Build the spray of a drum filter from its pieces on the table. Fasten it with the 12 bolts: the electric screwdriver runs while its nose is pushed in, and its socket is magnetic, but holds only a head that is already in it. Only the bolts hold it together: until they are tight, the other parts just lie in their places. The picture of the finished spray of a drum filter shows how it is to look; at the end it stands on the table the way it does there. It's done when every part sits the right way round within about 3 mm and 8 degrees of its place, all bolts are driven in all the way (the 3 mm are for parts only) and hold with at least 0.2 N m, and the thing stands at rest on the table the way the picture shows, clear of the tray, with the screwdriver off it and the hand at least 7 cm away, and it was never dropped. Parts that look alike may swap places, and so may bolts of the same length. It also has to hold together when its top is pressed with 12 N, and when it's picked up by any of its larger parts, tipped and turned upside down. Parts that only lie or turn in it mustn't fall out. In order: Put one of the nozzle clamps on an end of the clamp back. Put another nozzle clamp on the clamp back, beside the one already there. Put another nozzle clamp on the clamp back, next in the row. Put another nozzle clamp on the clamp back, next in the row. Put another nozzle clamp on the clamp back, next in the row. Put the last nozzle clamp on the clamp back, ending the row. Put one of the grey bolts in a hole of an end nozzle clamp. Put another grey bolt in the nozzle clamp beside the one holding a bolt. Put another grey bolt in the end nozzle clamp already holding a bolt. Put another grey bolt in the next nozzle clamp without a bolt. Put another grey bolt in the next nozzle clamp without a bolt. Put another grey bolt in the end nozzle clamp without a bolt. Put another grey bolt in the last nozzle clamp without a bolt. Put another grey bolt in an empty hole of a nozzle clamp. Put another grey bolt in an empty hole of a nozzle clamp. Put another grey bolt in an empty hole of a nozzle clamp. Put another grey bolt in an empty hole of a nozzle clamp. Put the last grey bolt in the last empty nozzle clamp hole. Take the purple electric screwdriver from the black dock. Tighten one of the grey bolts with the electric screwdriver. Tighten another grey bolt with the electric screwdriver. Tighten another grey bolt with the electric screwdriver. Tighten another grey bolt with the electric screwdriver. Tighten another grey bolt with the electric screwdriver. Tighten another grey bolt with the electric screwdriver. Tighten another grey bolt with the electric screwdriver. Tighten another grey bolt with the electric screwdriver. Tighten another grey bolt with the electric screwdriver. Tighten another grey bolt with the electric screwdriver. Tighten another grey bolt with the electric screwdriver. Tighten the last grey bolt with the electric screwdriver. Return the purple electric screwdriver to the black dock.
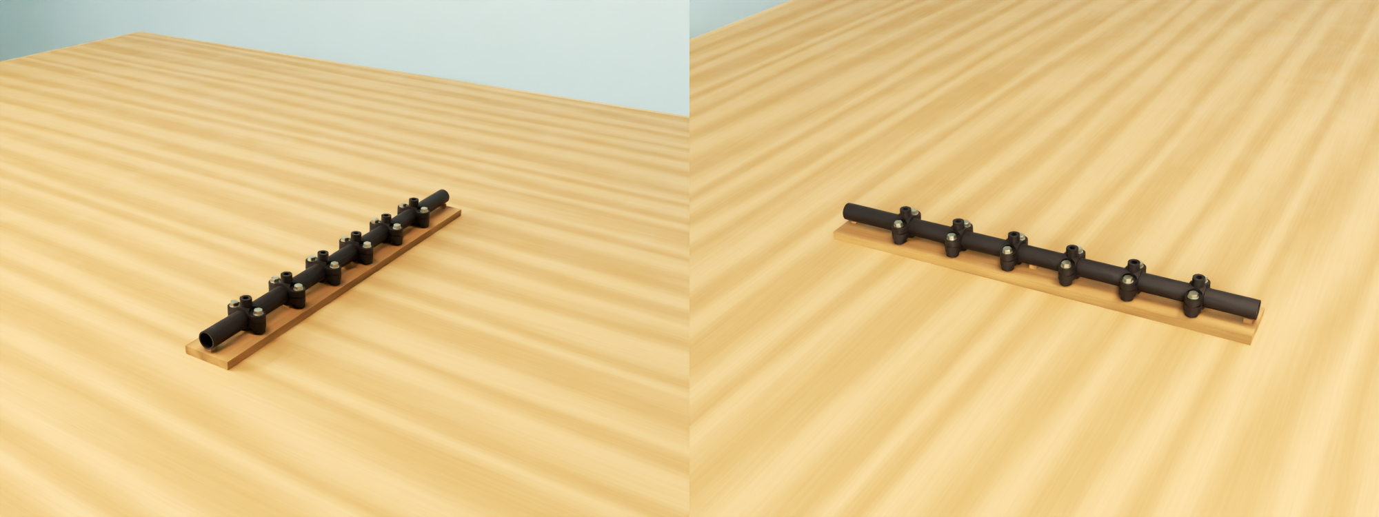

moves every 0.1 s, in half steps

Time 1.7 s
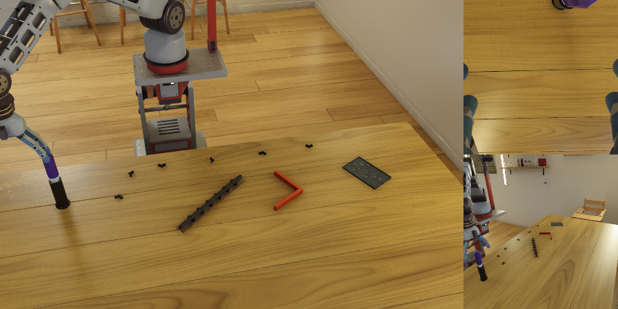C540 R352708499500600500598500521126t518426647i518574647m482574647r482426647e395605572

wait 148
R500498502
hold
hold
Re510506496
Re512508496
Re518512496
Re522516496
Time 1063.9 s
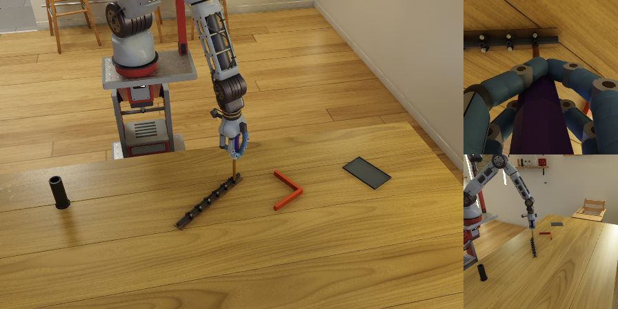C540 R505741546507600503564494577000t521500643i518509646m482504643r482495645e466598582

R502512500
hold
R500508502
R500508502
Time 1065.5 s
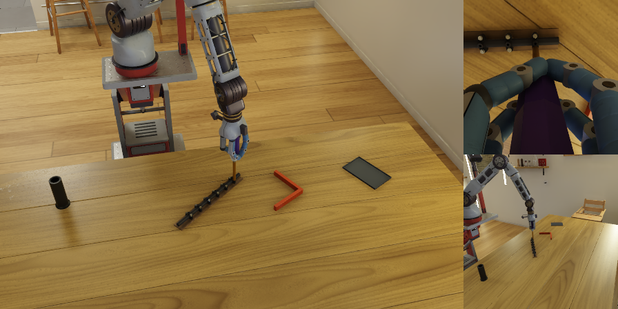C540 R505742546506600502564494577000t521500643i518509646m482504643r482495645e467599581

R500512502
hold
hold
hold
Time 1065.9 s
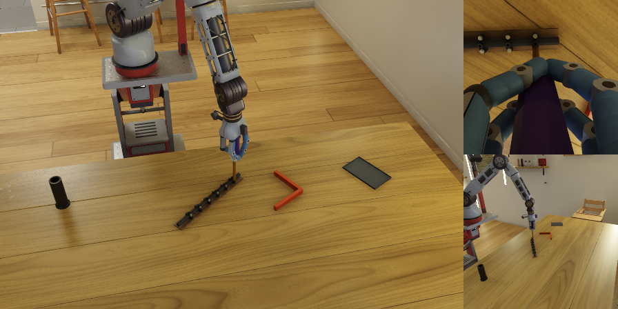C540 R505743546506600502564494577000t521500643i518509646m482504643r482495645e468599581

R500512502
hold
hold
hold
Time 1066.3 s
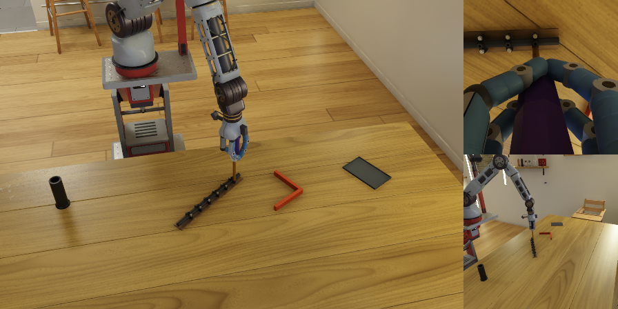C540 R505743546506600502564494577000t521500643i518509646m482504643r482495645e468599581

R500512502
hold
hold
hold
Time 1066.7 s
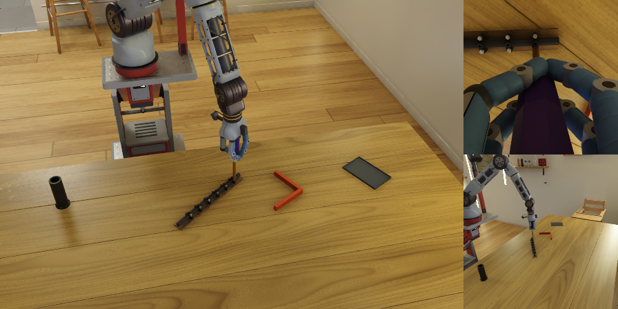C540 R505743546506600502564494577000t521500643i518509646m482504643r482495645e468599581

R500512502
hold
hold
hold
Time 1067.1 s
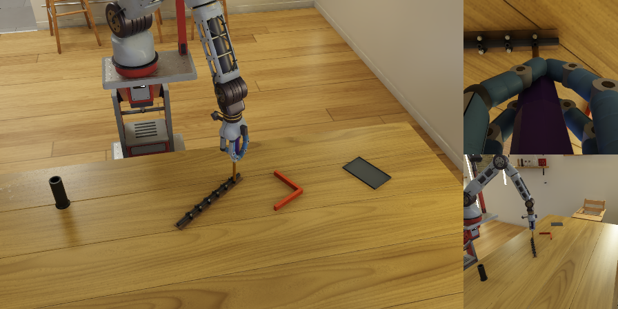C540 R505743547506600503563494577000t521500643i518508646m482504643r482495645e468600581

R500512500t497519488
hold
hold
hold
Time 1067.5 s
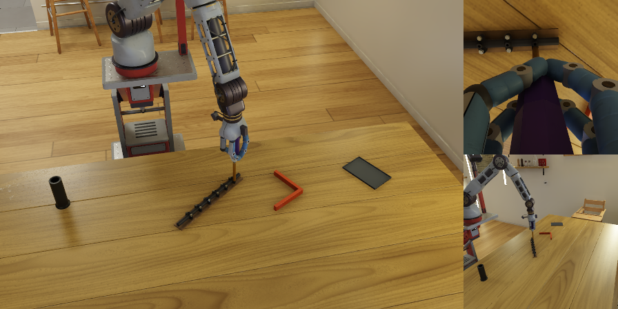C540 R505743546506600503563494577000t521500643i518509646m482504643r482495645e468600581

hold
hold
hold
hold
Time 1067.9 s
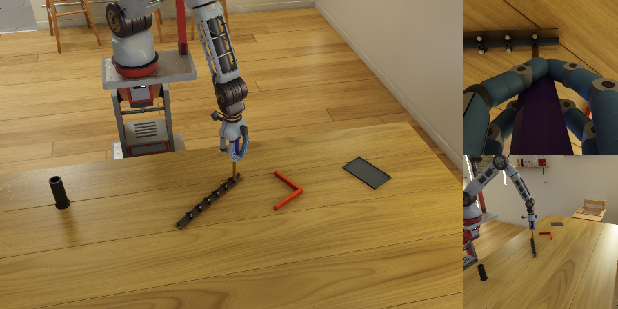C540 R505743546506600503564494577000t521500643i518509646m482504643r482495645e468600581

hold
R498510500502500498500
R494504496506500494500
R488498490510500490500
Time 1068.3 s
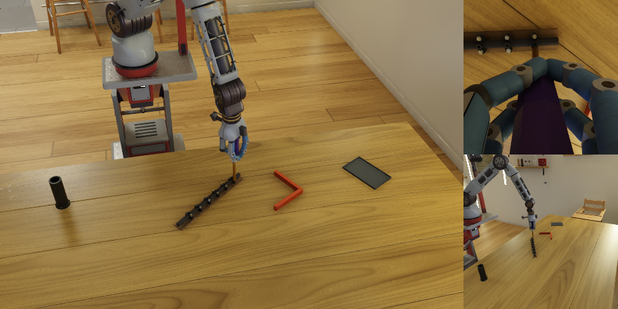C540 R504743546508600505563491577000t521500643i518509646m482504643r482495645e467600580

R480500480518500484500
R475506471524500480500i500464475
R473510467528500477500
R475510469526500479500
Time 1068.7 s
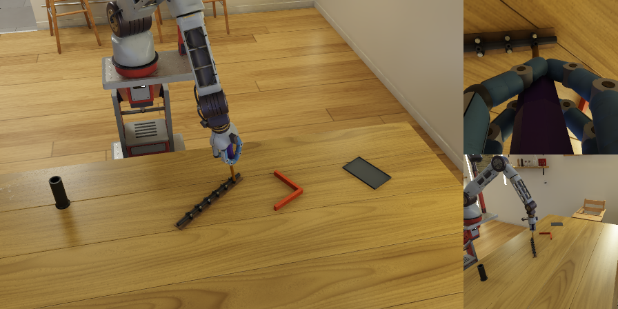C540 R500743541521595521561470574000t521500643i518509646m482504643r482495645e460602572

R479512474522500480500
R484510482516500484500
R490506490
R498500496
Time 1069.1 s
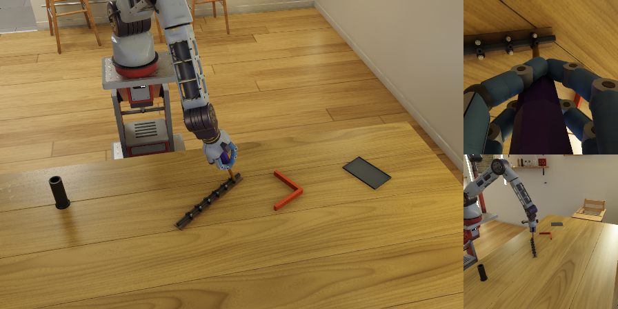C540 R498743538529591530557458571000t521500643i518509646m482504643r482495645e454607564

R502494502
R504488504496500504500
R508482510492500508500
R510480514486500512500
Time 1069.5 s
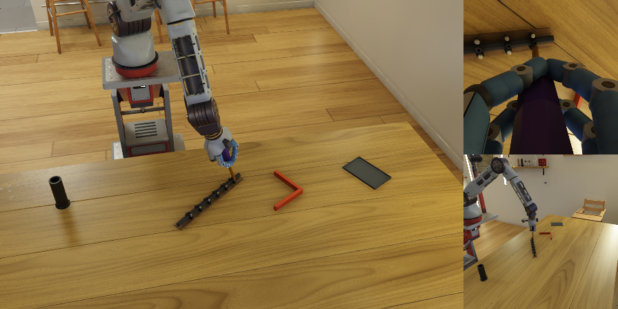C540 R499741539526593527559463572000t521500643i518509646m482504643r482495645e455605566

R508482510482500514500
R504488506480500516500
R504490502480500516500
R502492504480500518500
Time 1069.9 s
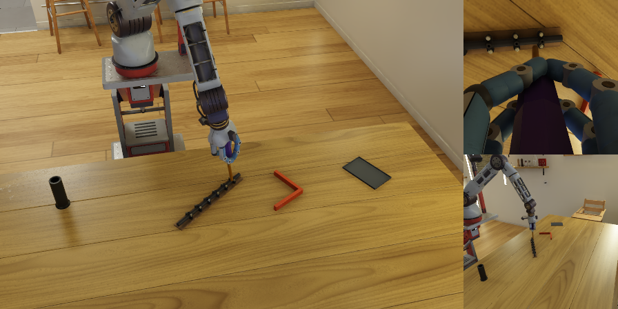C540 R499739540516598514562479576000t521500643i518509646m482504643r482495645e459600573

R502494504480500518500
R502496506482500516500
hold
hold
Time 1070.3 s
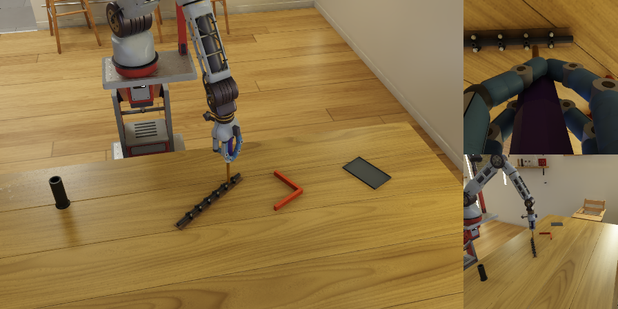C540 R500739541508600504563492577000t521500643i518509646m482504643r482495645e462597578

hold
hold
R500498500498500500500
hold
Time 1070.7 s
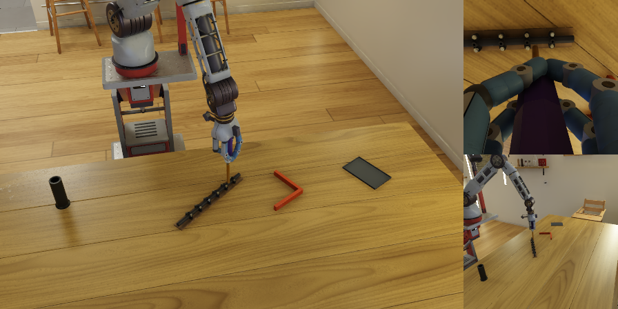C540 R499739541508600503563493577000t521500643i518509646m482504643r482495645e462597578

R500498500
hold
hold
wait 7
R500498498
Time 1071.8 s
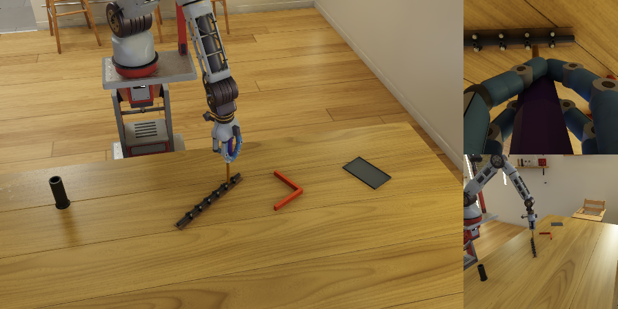C540 R499739541508600503563493577000t521500643i518509646m482504643r482495645e462597578

R496500494
R494502490
R494502490
R494500490
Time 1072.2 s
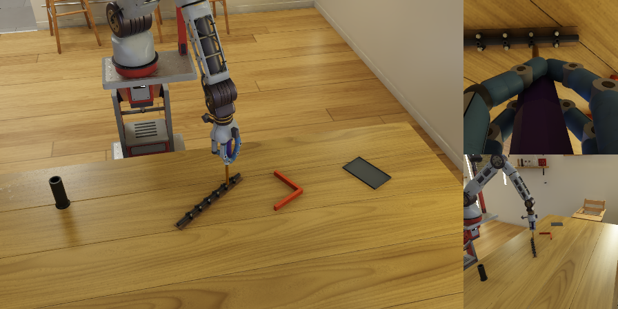C540 R498740539508600503563493577000t521500643i518509646m482504643r482495645e462598577

R494500490
R496502492
hold
R500502500
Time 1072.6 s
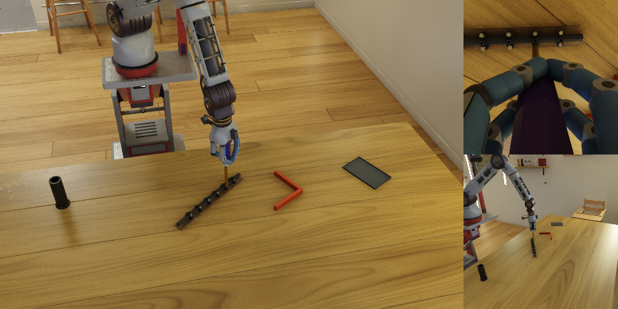C540 R498740537508600503563493577000t521500643i518509646m482504643r482495645e461598576

R500502502
R500498500
R500498500
R500498500
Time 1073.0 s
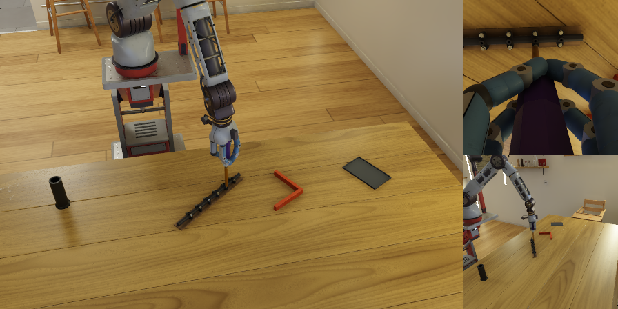C540 R498740537508600503563493577000t521500643i518509646m482504643r482495645e461598576

hold
hold
hold
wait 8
R500500502
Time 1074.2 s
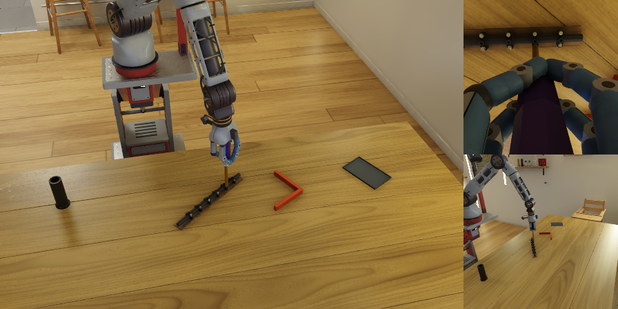C540 R498740538508600503563493577000t521500643i518509646m482504643r482495645e461598576

hold
R498500502
R498500502
hold
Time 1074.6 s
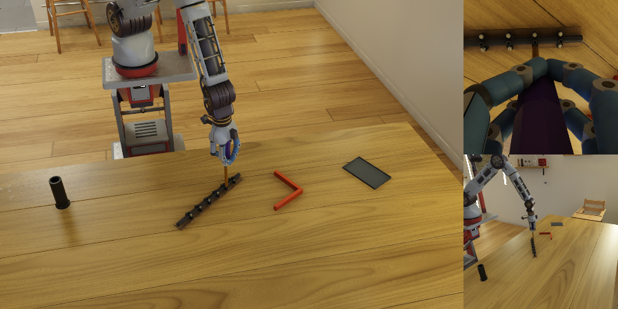C540 R498740538508600503563493577000t521500643i518509646m482504643r482495645e461598577

R500500502
hold
hold
hold
hold
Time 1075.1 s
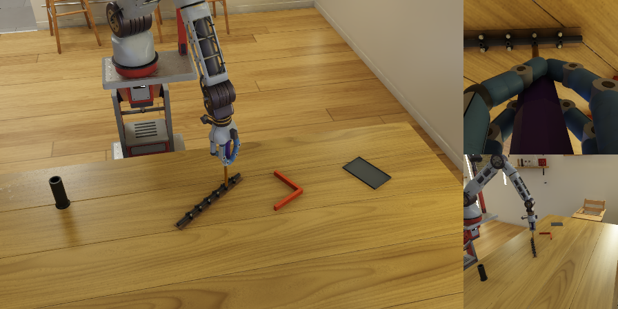C540 R498740538508600503563493577000t521500643i518509646m482504643r482495645e461598577

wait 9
R500500500
R500504500
R500506500
R500508500
R500510500
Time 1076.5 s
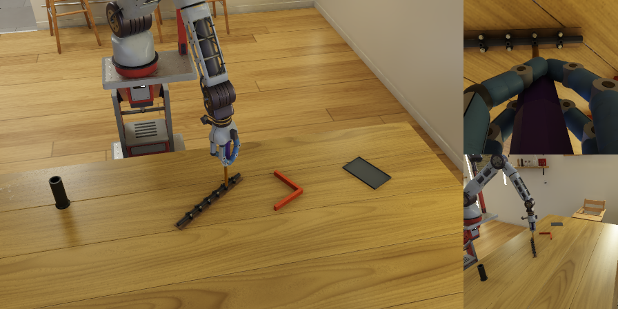C540 R498741538508600503563493577000t521500643i518509646m482504643r482495645e461599576

hold
R500508502
R500508502
R500510502
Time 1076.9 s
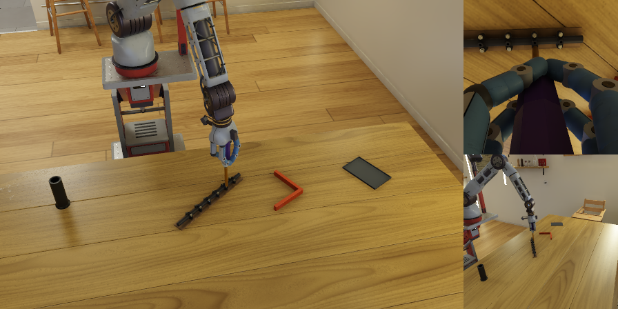C540 R498741538508600503563493577000t521500643i518509646m482504643r482495645e462599576

hold
R502508502
R502510502
hold
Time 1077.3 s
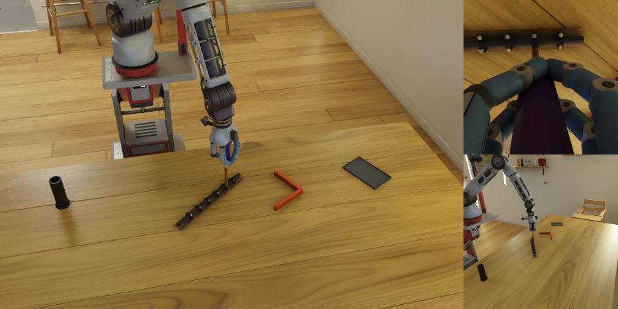C540 R498742538507600503563493577000t521500643i518509646m482504643r482495645e462599576

R500508500502500500500
R500510500
hold
R500510502
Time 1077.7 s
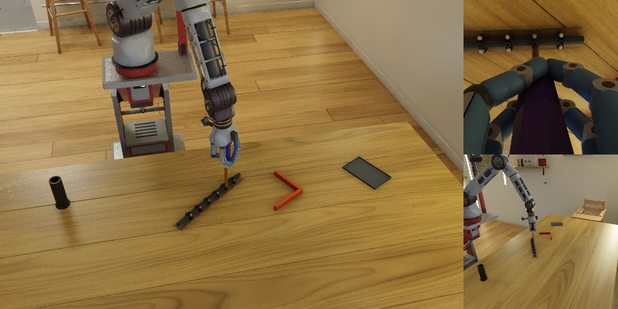C540 R498742538507600503563493577000t521500643i518509646m482504643r482495645e462600576

hold
hold
R500510502
hold
